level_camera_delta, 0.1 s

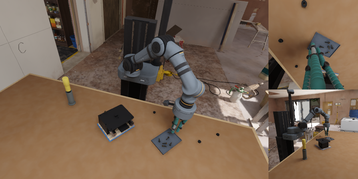R 278 651 475, -1 100 0, 27 0 -96, 20. Base. Camera 704, 5 63 78, 100 -8 0

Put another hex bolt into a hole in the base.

R501517501500499499500 B500500500
